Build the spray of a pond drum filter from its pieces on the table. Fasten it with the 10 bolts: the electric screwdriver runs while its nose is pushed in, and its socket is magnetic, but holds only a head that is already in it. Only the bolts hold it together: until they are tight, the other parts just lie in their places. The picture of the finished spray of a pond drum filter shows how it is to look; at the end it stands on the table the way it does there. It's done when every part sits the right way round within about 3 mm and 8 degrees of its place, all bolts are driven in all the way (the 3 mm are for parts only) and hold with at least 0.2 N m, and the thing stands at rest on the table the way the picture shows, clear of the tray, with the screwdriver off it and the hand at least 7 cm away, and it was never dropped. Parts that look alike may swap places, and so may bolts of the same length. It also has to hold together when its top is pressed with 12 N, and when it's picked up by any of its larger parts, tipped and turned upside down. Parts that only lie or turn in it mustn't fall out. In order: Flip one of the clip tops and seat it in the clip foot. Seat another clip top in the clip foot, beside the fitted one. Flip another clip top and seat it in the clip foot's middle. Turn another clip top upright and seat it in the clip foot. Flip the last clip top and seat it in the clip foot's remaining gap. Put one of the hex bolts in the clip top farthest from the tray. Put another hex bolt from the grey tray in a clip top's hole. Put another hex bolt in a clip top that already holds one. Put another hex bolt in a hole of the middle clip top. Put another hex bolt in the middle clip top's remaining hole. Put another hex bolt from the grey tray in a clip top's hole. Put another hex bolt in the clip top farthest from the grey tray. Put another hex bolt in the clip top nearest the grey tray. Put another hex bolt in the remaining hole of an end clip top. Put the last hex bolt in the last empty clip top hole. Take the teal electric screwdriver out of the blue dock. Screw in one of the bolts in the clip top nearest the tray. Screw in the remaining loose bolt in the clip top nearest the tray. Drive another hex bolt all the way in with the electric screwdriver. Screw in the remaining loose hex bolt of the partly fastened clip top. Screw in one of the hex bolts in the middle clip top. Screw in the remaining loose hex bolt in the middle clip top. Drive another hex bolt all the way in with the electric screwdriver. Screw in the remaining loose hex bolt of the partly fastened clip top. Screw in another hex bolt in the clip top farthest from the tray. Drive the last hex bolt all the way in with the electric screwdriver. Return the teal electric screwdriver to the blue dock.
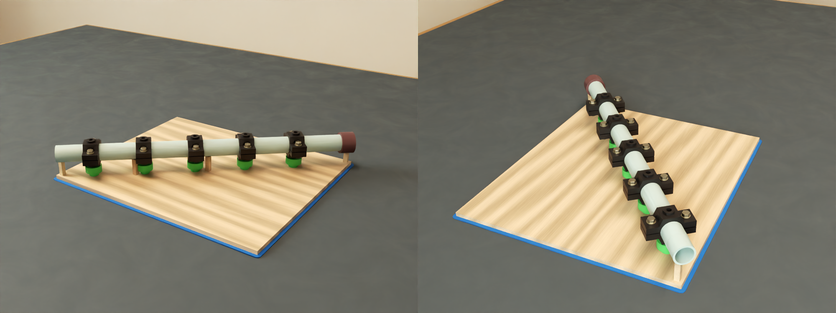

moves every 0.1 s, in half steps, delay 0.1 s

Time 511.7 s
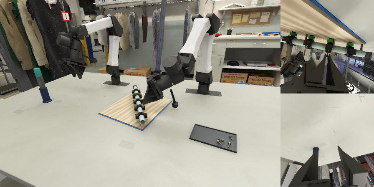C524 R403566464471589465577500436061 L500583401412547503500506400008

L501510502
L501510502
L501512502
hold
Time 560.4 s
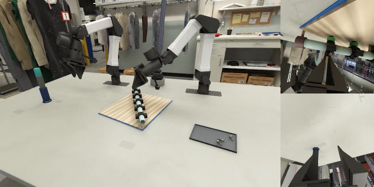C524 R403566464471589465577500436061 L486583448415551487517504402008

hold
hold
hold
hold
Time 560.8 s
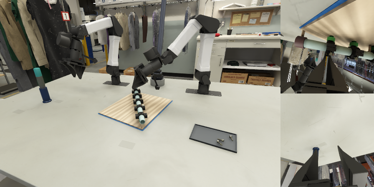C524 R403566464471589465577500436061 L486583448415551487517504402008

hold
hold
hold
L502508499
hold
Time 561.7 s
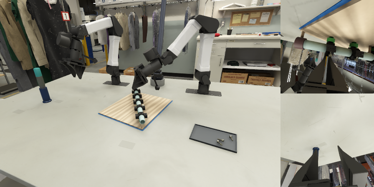C524 R403566464471589465577500436061 L486584448415551487518504402015

hold
hold
hold
hold
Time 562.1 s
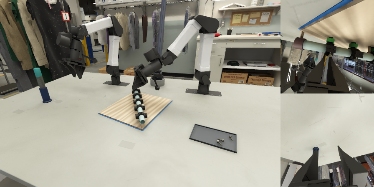C524 R403566464471589465577500436061 L486584447415551486518504402012

hold
hold
hold
hold
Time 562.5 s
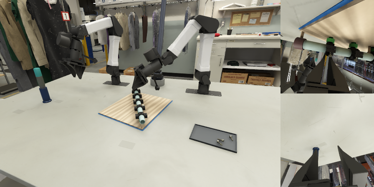C524 R403566464471589465577500436061 L486584447415551486518504402012

hold
hold
hold
hold
hold
hold
hold
hold
hold
hold
hold
hold
hold
hold
hold
hold
hold
hold
hold
hold
hold
hold
hold
hold
hold
hold
hold
hold
hold
hold
hold
hold
hold
hold
hold
hold
hold
hold
hold
hold
hold
hold
hold
L500504500
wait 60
L500496500
L498488501
L498480501
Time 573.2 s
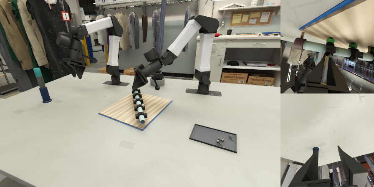C524 R403566464471589465577500436061 L487584447415551486518504402012

L497472499499500503500
L495468494499500503500
L494470478498496501500
L496476458496494495500
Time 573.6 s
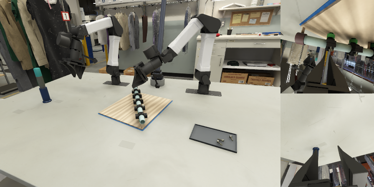C524 R403566464471589465577500436061 L486580446415551486519504402012

L498486435495490489505
L501488409493486486500
L507492393493484481500
L516494384494482478500
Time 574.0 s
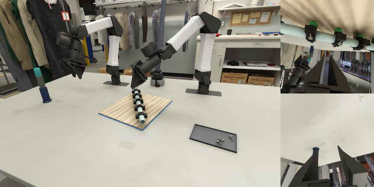C524 R403566464471589465577500436061 L486577432421557477526498404017

L524494383496482478505
L532492385499482478500
L538490387499482478500
L546490390500484480500
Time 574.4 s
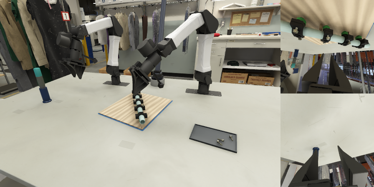C524 R403566464471589465577500436061 L491576412432566467536492407022

L552492394501484479504
L562498398505484478500
L569502401508484479500
L577508406509484478500
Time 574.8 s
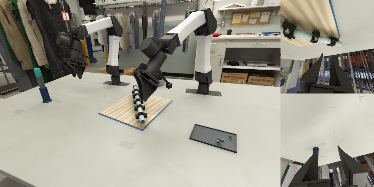C524 R403566464471589465577500436061 L503574388449576460547486413026

L582516411512486479500
L585522418516486477500
L593528425518486478500
L596528435521486479500
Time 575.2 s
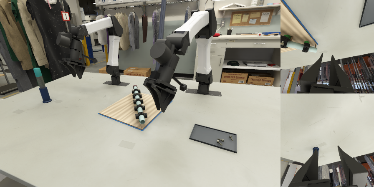C524 R403566464471589465577500436061 L519577371465586463554486417026

L601530442522486481500
L602528445523486483500
L606528453524486484500
L603526461524486486500
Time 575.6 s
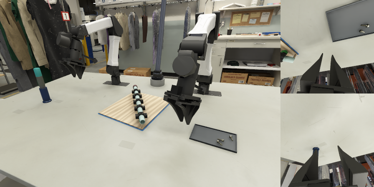C524 R403566464471589465577500436061 L540583360480594474560490421026

L597524472524488489500
L586522482521490492500
L574520488517492494500
L557520491514494496500
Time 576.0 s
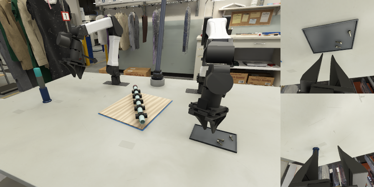C524 R403566464471589465577500436061 L558587355489598487566497425026

L543518493510496498500
L529518495508496498500
L516518497
L506516499
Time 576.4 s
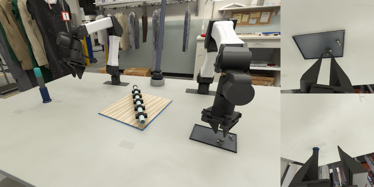C524 R403566464471589465577500436061 L566590354492599492569500428026

L500510500
L498510501
hold
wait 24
L501514502
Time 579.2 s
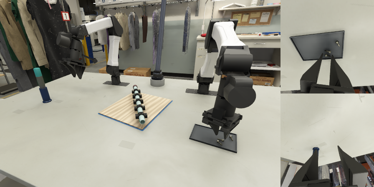C524 R403566464471589465577500436061 L566591353492599492569500428026

L503520501503502501500
L500524500503504501500
L500522500
L501520502
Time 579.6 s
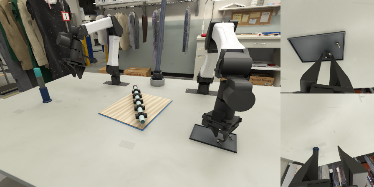C524 R403566464471589465577500436061 L566594353491599493568501427026

L501518502
hold
hold
L503508501500500500490
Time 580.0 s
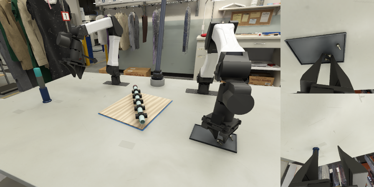C524 R403566464471589465577500436061 L566595353491599493568500427026

hold
L499508503503500501494
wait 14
L500504500
L500490500500500500500
L500480500
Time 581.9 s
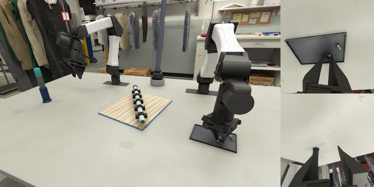C524 R403566464471589465577500436061 L566595353491599493568501427020

L502478499
L498480501498498501500
L493486508497492499500
L483492519497484499500
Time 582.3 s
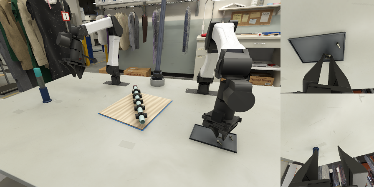C524 R403566464471589465577500436061 L566593354492599493568501427020

L474496534497476499500
L472496540497472499500
L476496538497474499500
L480496529496478500500
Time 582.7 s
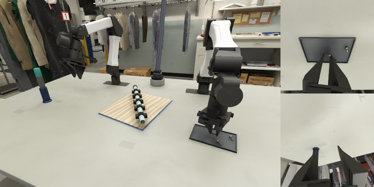C524 R403566464471589465577500436061 L562593358493599491576500435020

L487496524497482499500
L492500515497488499500
L497508508500494500500
L500514504
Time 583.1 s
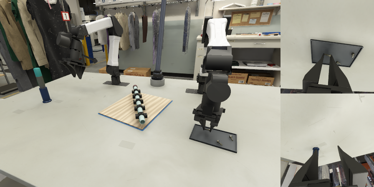C524 R403566464471589465577500436061 L559593364495599489585498448020

L498514501
L498514501
L496512502
L501512502502500499514
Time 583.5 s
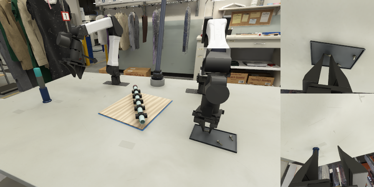C524 R403566464471589465577500436061 L559595364495599489585499448020

L501510502502500499507
hold
L501506502
hold
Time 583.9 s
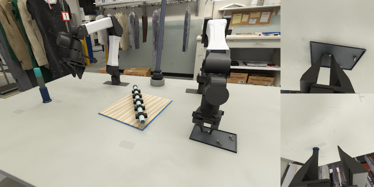C524 R403566464471589465577500436061 L559596364495599489585499448027

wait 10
L501500502
L500490500500500500500
L498482501
L496476497
L499478498498494501500
L504484498502484504500
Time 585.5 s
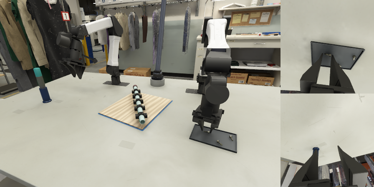C524 R403566464471589465577500436061 L559594365495599490585499448027

L502490504509470505500
L505492506512456507500
L504496509517442508495
L502500510521430508500
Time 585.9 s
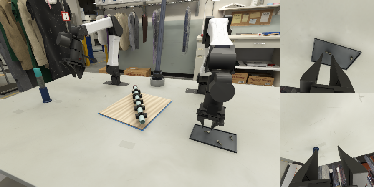C524 R403566464471589465577500436061 L559591365494600493594504465027

L501498506525424506500
L500496504524422504500
L500492500526420503496
L500490496525420502500
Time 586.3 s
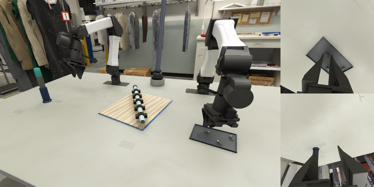C524 R403566464471589465577500436061 L560591367490599504598509515022

L503492492524424500500
L505494491524432500500
L504496489522440499496
L504500489517450499500
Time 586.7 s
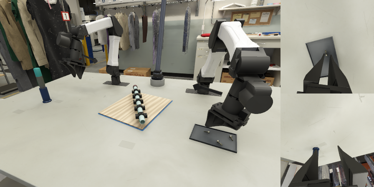C524 R403566464471589465577500436061 L560589366485598515577503564018

L502504490515460499500
L503512492511470499500
L502516495508480498500
L502516499504490500500
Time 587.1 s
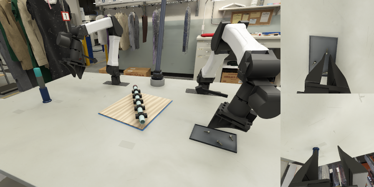C524 R403566464471589465577500436061 L561589364481596519556495583014

L500516500
hold
L501510502
hold
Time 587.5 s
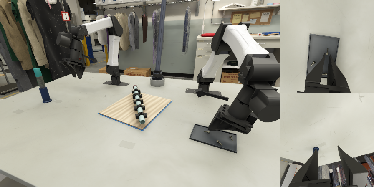C524 R403566464471589465577500436061 L561591364480596520553494585014

hold
hold
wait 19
L501506497500496500500
L500512496498494501500
